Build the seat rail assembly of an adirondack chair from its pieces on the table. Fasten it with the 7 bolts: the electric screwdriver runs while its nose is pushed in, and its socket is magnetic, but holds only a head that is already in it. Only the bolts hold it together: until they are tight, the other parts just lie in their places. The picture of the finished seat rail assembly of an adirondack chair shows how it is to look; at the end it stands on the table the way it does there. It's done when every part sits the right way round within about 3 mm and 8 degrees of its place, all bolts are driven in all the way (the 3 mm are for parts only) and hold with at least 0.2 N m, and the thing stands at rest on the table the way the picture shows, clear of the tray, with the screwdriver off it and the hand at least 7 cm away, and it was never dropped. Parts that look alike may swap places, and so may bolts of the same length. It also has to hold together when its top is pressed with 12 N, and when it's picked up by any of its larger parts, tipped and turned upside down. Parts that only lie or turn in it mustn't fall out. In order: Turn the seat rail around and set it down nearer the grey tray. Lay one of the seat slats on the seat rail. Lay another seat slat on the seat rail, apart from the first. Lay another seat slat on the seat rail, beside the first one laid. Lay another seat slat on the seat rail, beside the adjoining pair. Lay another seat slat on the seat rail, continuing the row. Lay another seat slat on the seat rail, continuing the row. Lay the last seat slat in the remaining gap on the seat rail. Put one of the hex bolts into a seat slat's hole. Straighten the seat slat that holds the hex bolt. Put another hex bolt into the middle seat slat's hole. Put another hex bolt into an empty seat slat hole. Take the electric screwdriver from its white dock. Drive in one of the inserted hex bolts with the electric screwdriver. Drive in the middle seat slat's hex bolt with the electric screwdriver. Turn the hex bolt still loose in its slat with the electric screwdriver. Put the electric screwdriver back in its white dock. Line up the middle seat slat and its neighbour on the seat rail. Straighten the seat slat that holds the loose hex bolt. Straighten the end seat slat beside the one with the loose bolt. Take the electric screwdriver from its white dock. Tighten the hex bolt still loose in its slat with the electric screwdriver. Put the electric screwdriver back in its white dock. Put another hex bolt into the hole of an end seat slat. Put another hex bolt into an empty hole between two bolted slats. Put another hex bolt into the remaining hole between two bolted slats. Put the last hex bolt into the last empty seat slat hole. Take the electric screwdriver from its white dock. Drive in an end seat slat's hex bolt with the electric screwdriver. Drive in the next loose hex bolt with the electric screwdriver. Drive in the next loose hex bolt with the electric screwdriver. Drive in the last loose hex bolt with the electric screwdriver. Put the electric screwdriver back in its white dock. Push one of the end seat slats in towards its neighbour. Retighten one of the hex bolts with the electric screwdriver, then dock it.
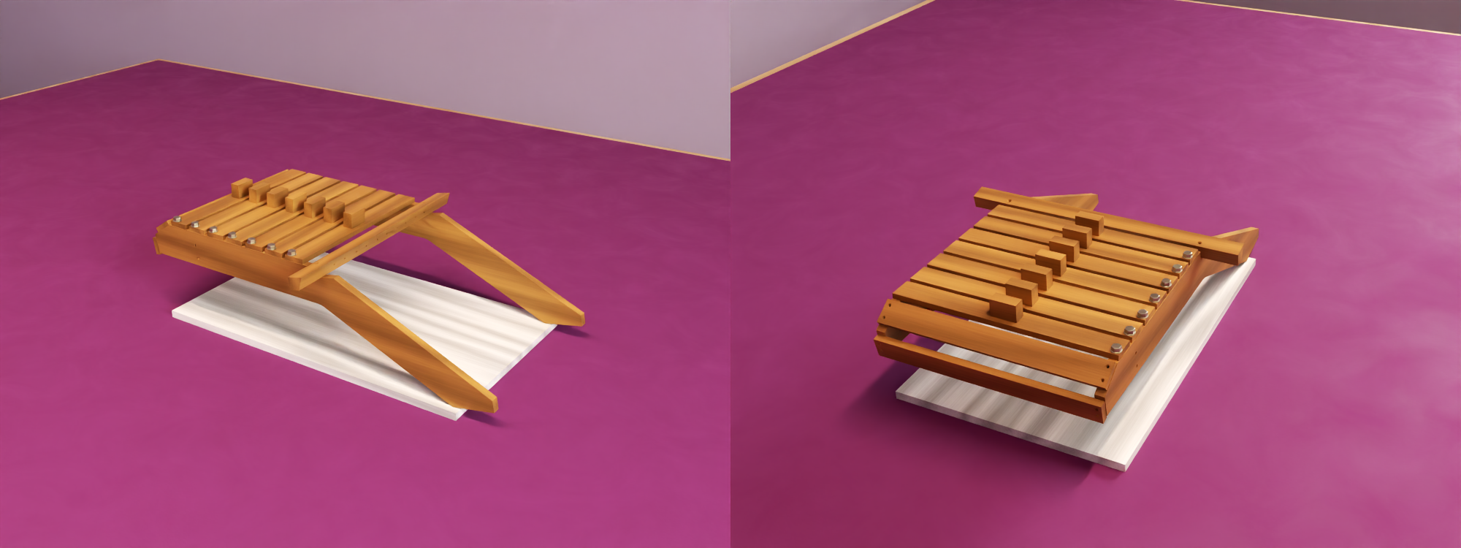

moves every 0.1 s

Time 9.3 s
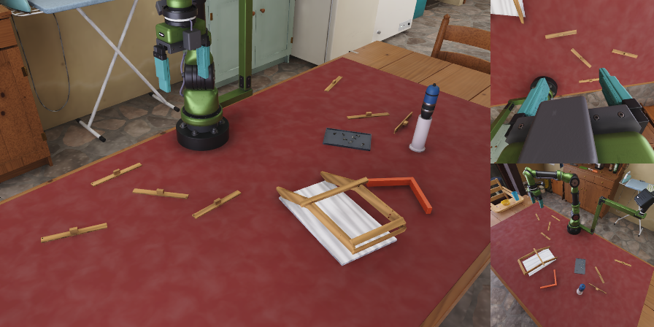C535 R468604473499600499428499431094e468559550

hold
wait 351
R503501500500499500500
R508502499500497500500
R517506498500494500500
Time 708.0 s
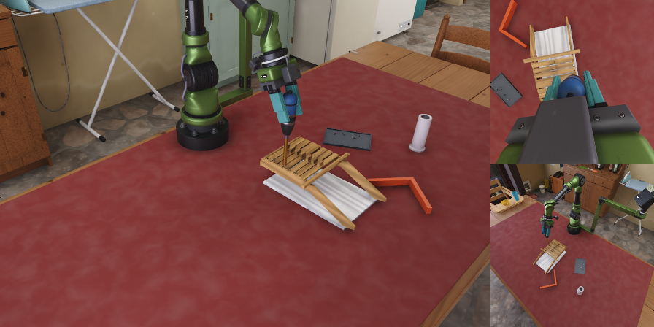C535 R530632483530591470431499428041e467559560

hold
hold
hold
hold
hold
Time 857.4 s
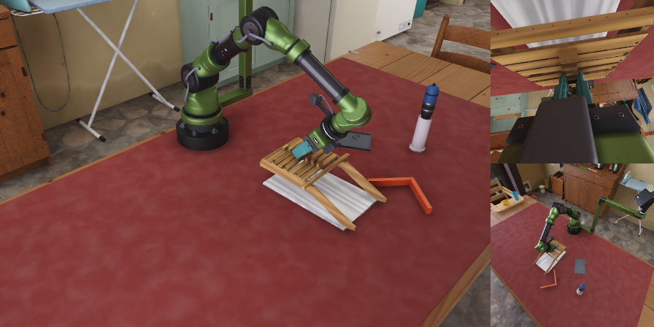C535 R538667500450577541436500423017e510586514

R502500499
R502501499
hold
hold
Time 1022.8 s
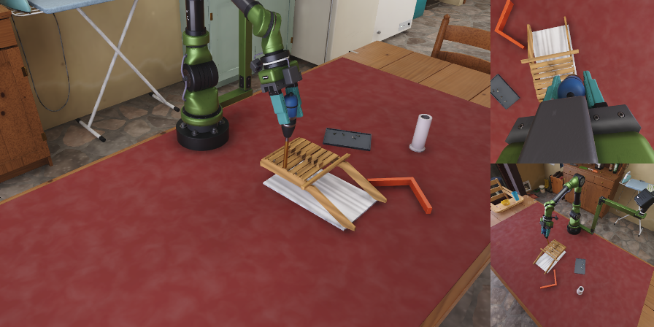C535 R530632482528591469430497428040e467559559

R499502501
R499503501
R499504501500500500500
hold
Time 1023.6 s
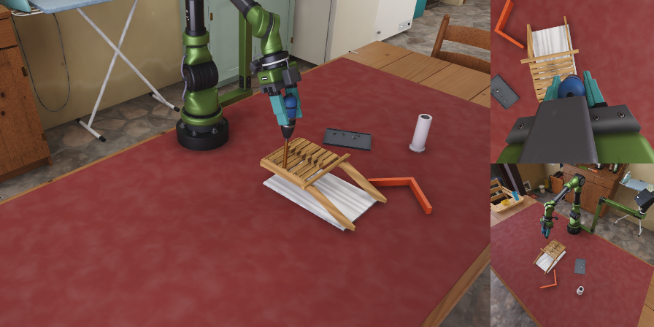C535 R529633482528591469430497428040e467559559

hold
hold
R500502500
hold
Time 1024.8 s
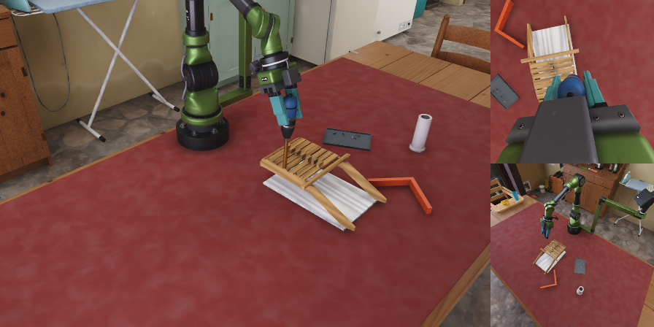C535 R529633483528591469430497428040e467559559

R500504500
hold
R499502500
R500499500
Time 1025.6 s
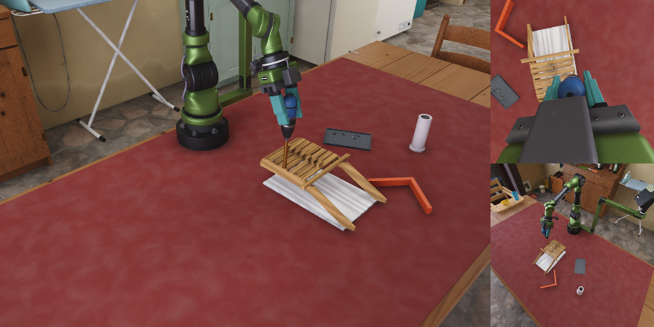C535 R529633483528591469430497428040e467559559

hold
hold
hold
hold
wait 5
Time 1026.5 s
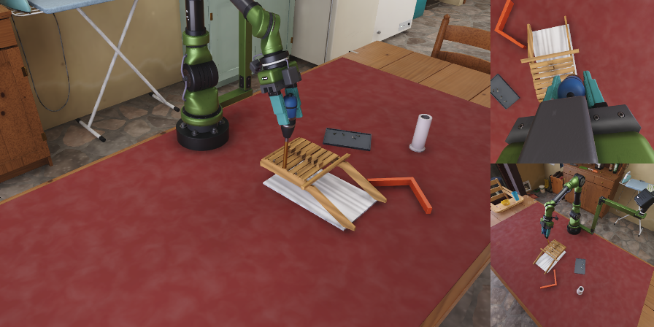C535 R529633483528591469430497428040e467559559

hold
hold
hold
hold
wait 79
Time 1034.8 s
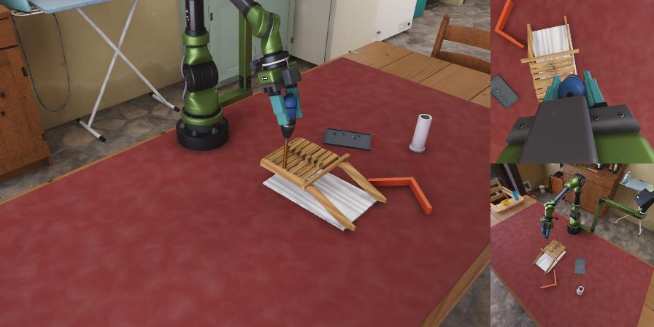C535 R529633483528591469430497428040e467559559

hold
hold
hold
hold
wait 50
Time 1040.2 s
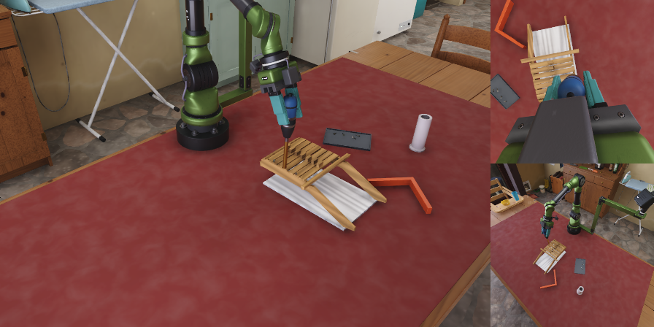C535 R529633483528591469430497428040e467559559

hold
hold
hold
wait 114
R502499498501500501500
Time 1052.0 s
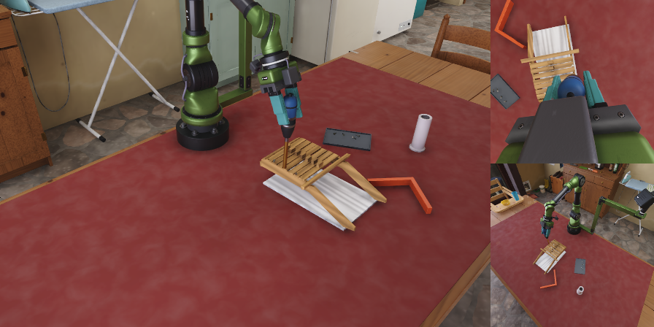C535 R529633483528591469430497428040e467559559

R506499495504500504500
R509499492506500506500
R511500490507500507500
R513501487508500508500
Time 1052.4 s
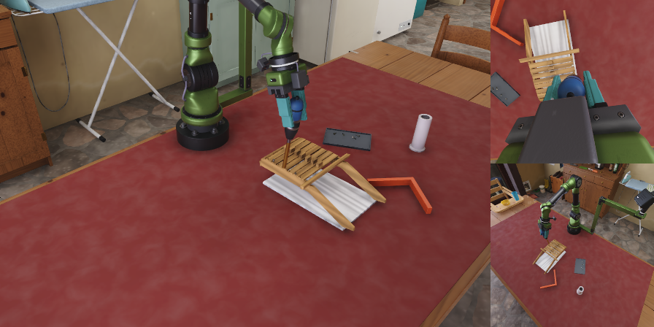C535 R532633480520595477430497428040e473559550

R513502486509500509500
R512504486510500509500
R512505487510500509500
R512506488509500509500
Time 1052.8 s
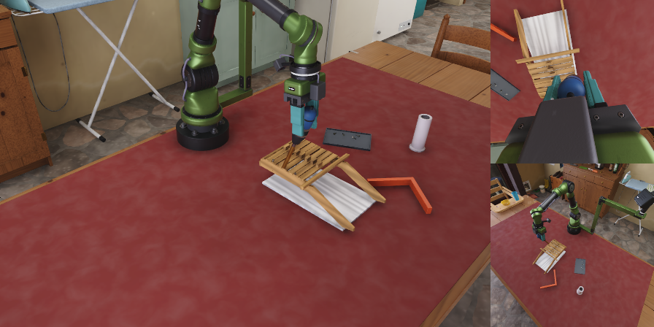C535 R538635474505600492431497428040e484563535

R512505490508500508500
R510504491507500506500
R507500494504500504500
R504496497
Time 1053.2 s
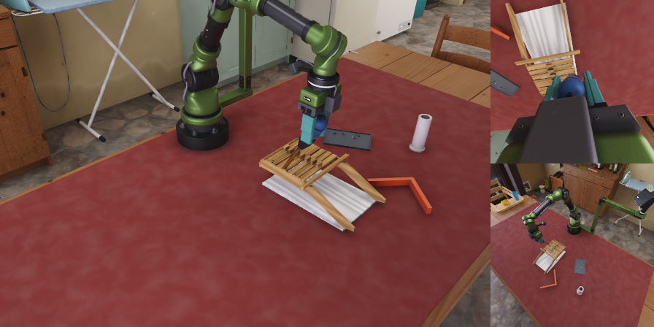C535 R542637470494600502431497427040e492569525

R501490499499500498500
R496486502496500495500
R488483511490500490500
R479484521485500485500
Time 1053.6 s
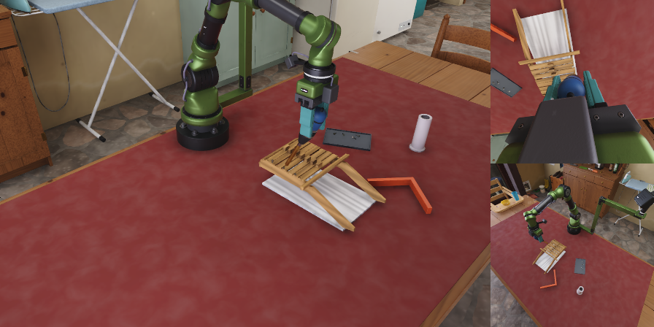C535 R540632472502600494431497427040e486565531

R472488527484501483500
R469493529485501485500
R470496527488500488500
R475499522491500491500
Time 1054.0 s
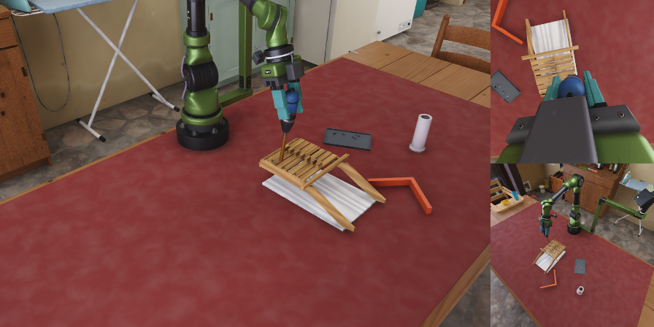C535 R528629484524593473430497428040e467559559

R484501514495500495500
R492502508
hold
hold
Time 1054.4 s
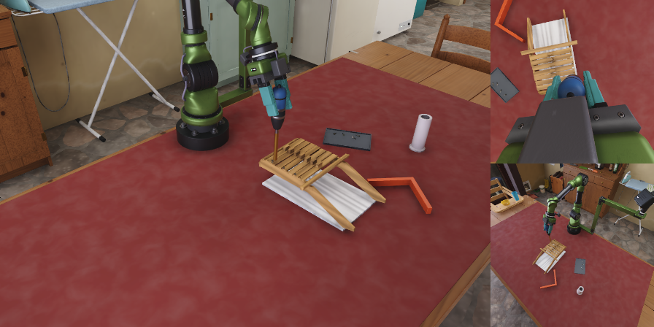C535 R523630488529590468430497429040e462559567

hold
hold
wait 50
R498499501500500499500
R496499501500500498500
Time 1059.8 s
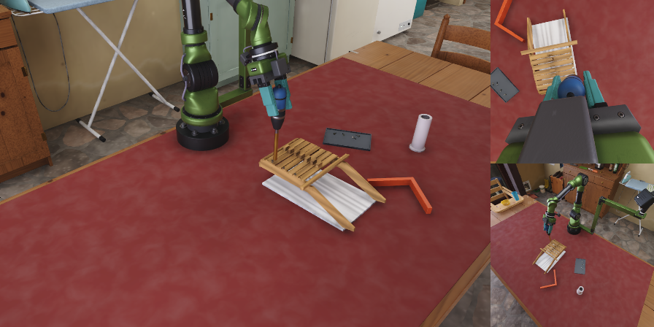C535 R523630488529591469430497428040e462559567

R494500502500500496500
R492500503500500495500
R490500503500500495500
R490500502499500496500
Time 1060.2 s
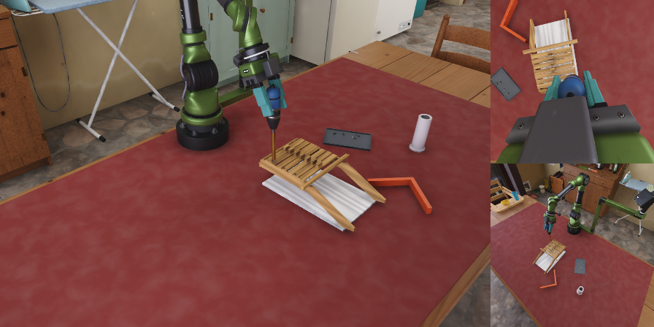C535 R520630489535588468430502429040e459560570

R492501502500500497500e497502508
R495501501500500497500
R497501500
hold
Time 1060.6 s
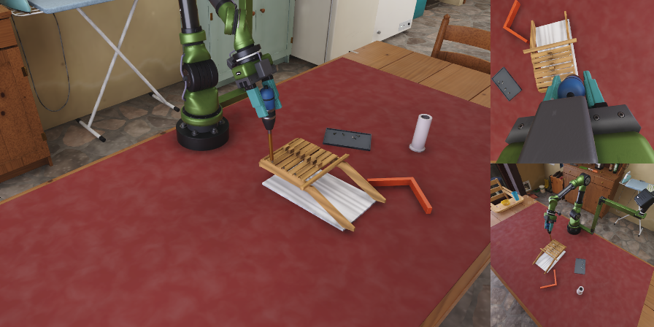C535 R517631489538587468430504428040e458561572

hold
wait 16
R500498500
hold
R501498501
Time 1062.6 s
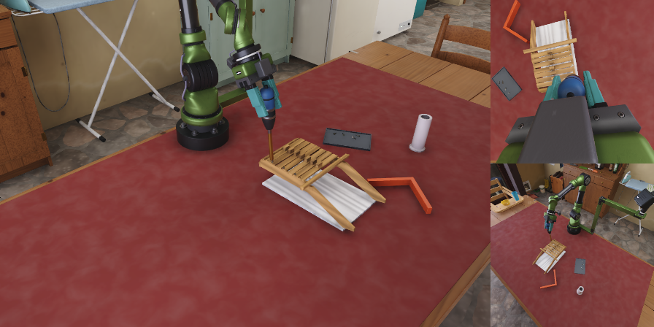C535 R517631489538587468430504429040e458561572

hold
hold
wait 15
R500501500
hold
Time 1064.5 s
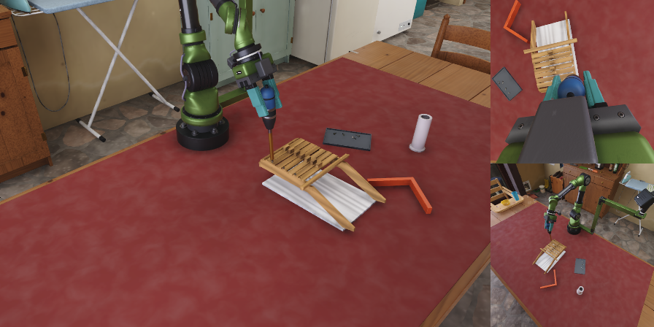C535 R518631489538587468430504428040e458561572

R500501500
R500501500
hold
R500501501
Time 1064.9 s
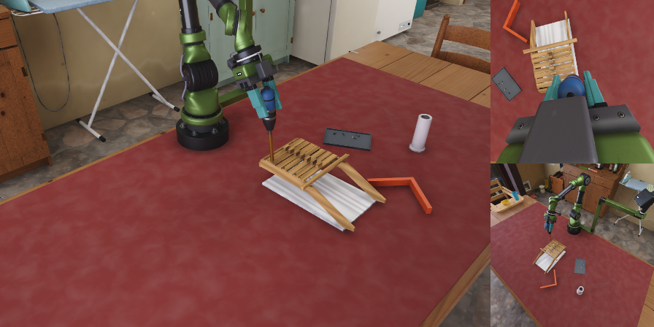C535 R518632489538587468430504428040e458561572

R500501500
R500501500
hold
R501499500500500501500
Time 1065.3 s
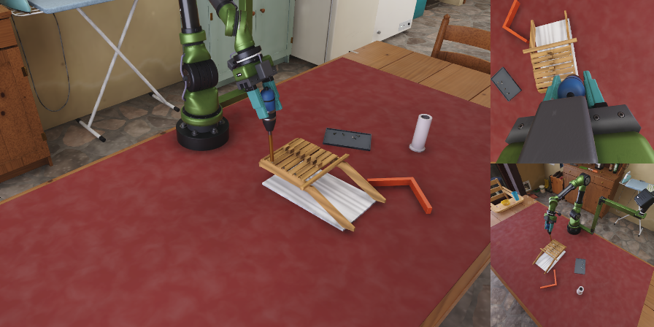C535 R518632489538587468430504428040e458561572

R503499500500500502500
R504498500501500503500
R505498500501500504500
R506498500500500504500
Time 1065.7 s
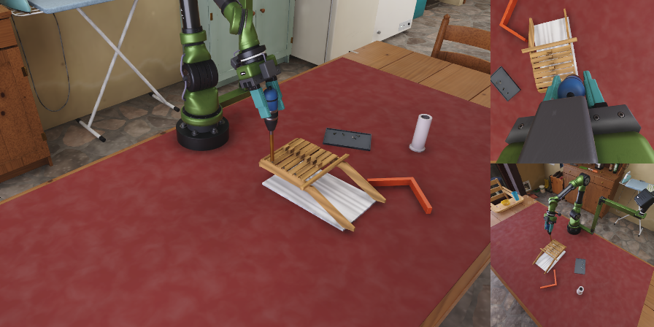C535 R519632489534589469430502428040e460560571

R506499499500500504500
R506499499500500504500
R505499500500499503500
R503499499
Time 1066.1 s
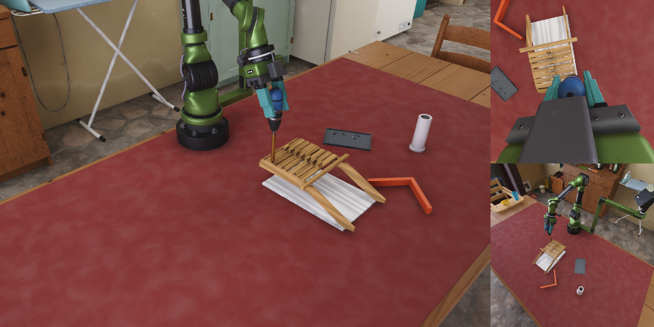C535 R522632489529590469430498428040e462560568

R502499499500500501500
hold
hold
hold
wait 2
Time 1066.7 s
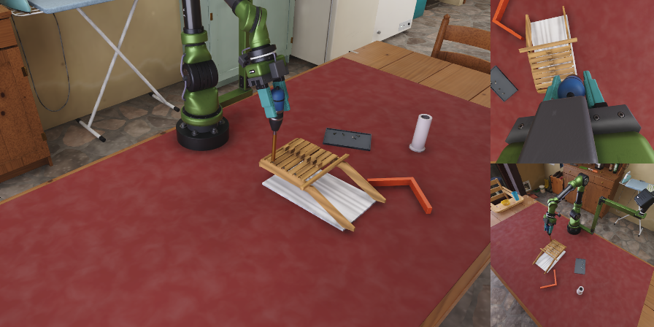C535 R522632489528591469430497428040e463560568

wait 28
R502499496502500501500
R504499493504500503500
R505499492505500504500
R505499493505500504500
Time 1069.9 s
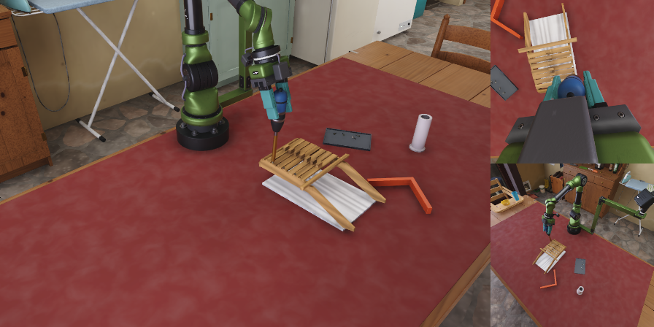C535 R523632487526593473430498428040e465559563

R505500493505500503500
R504500494505500503500
R502500497
R501501500
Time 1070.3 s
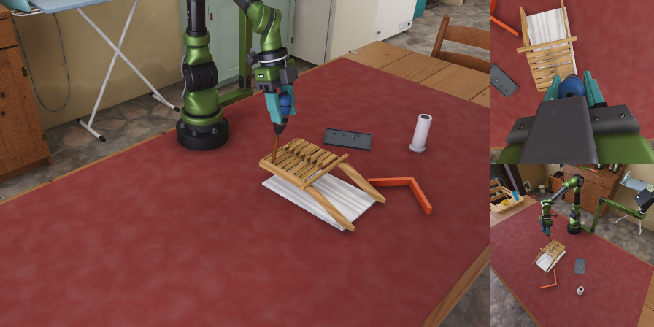C535 R525632484521596480430500428040e469559557

hold
hold
hold
R500500501
R499500502499500499500
